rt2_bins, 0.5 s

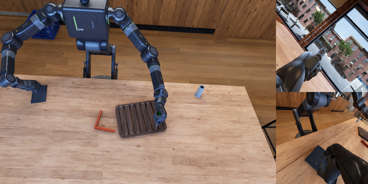R 404 -351 796, -16 -16 -98, -43 90 -8, 3, tips 18 33 106, 18 60 108, 6 43 74, -10 40 66, -21 39 59. L 703 444 971, 69 -72 7, -71 -69 -13, 0, tips 65 -95 79, 22 -33 65, 5 -30 63, -11 -27 57, -27 -39 72. Base. Camera 1212 330 1881, -61 3 -79, -2 100 6

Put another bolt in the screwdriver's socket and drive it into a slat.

0 128 128 128 128 128 128 245 128 128 128 128 128 128 128 128 128 128 128 128 128 128 128 128 127 127 128 128 128 255 128 128 128 128 128 128 128 128 128 128 128 128 128 128 128 128 128 128
